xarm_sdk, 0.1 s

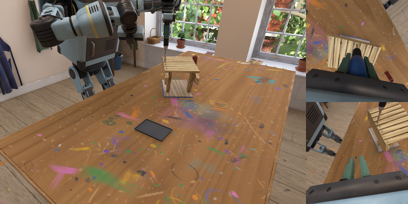R 446 -130 317, -31 54 -78, 87 50 0, 15. L 458 141 329, 0 -1 -100, -59 81 -1, 36. Base. Camera 1076 -859 563, -50 71 -50, 81 58 2
right.set_servo_cartesian([445.7, -130.3, 316.8, 179.8, -38.4, 120.1])
right.set_gripper_position(117)
left.set_servo_cartesian([458.4, 140.7, 329.4, -179.5, -0.1, -143.7])
left.set_gripper_position(280)
base.move(0.0, 0.0, 0.0)

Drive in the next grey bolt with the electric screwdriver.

right.set_servo_cartesian([446.0, -130.3, 316.7, 179.8, -38.4, 120.1])
left.set_servo_cartesian([457.9, 140.3, 324.0, -179.5, -0.7, -143.8])
left.set_gripper_position(1)
base.move(0.0, -0.1, 0.0)
